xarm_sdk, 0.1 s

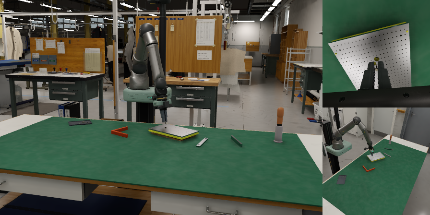R 453 295 77, 13 17 -98, -80 60 0, 6. Base. Camera 2292 728 532, -95 -24 -20, -24 97 1
arm.set_servo_cartesian([453.0, 295.1, 76.9, -179.7, 12.5, -126.6])
arm.set_gripper_position(47)
base.move(0.0, 0.0, 0.0)

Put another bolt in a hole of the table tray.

arm.set_servo_cartesian([453.0, 297.3, 64.9, -179.6, 12.7, -126.6])
arm.set_gripper_position(0)
